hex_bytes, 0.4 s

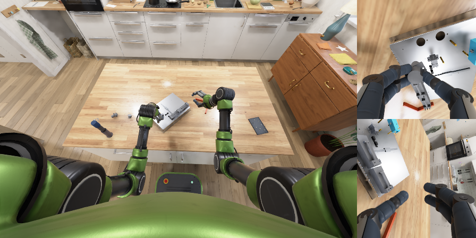R 113 638 537, -63 43 65, -12 -88 46, 26, tips 0 -22 145, 12 21 147, -12 21 147. L -134 742 450, 26 95 16, -37 -5 93, 15, tips 0 17 145, 12 -16 147, -12 -15 147. Base. Camera 876, 0 87 50, 100 0 0

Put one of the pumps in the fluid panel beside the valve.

800800800800800800CB68008008008008008008008008008AF80988271DBBF9FEFE4800800800800800800800800800800800800
